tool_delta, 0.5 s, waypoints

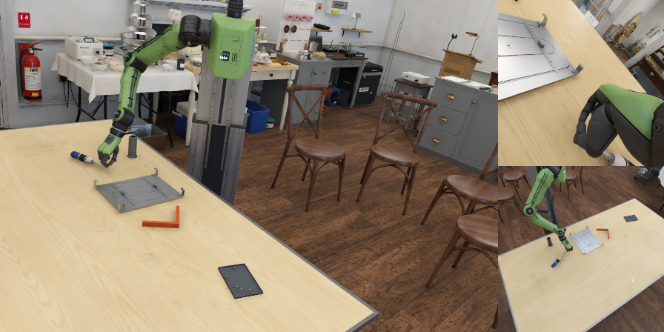R -486 865 1759, -5 99 13, -44 10 -89, 0, tips 18 39 106, 20 52 108, 6 45 64, -10 42 57. Base. Camera 1657, 6 40 91, 99 -15 0

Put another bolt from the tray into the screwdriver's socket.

R499491521501500499500t500503498i500497499m500500500r500499501 B500500500
